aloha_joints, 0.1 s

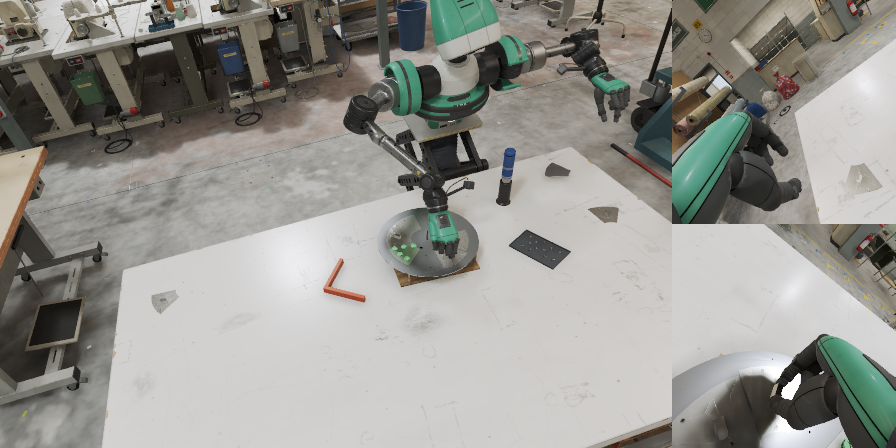R joints -58 133 55 80 80 -42 49, 690 -294 66, 0 3 -100, 99 -12 0, 2, tips 15 34 124, 16 56 125, 6 45 63, -10 43 56, -22 42 51. L joints 93 92 -59 133 60 -61 51, 523 306 271, 42 1 -91, -91 -1 -42, 18, tips 15 -24 125, 15 -70 126, 6 -43 74, -10 -40 66, -22 -39 60. Torso joints 156. Base. Camera 1572 -741 1064, -75 11 -66, 25 96 -13
[1.623, 1.606, -1.021, 2.329, 1.041, -1.058, 0.890, 0.18, 0.015, -0.024, 0.125, 0.015, -0.070, 0.126, 0.006, -0.043, 0.074, -0.010, -0.040, 0.066, -0.022, -0.039, 0.060, -1.014, 2.323, 0.966, 1.391, 1.390, -0.736, 0.858, 0.02, 0.015, 0.034, 0.124, 0.016, 0.056, 0.125, 0.006, 0.045, 0.063, -0.010, 0.043, 0.056, -0.022, 0.042, 0.051, 0.156, 0.000, 0.000, 0.000]

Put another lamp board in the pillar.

[1.623, 1.605, -1.021, 2.329, 1.040, -1.058, 0.890, 0.18, 0.015, -0.024, 0.125, 0.015, -0.070, 0.126, 0.006, -0.043, 0.075, -0.010, -0.040, 0.066, -0.022, -0.039, 0.059, -1.013, 2.319, 0.964, 1.396, 1.388, -0.735, 0.859, 0.00, 0.016, 0.044, 0.120, 0.018, 0.047, 0.122, 0.006, 0.045, 0.063, -0.010, 0.044, 0.055, -0.022, 0.042, 0.051, 0.156, 0.000, 0.000, 0.000]
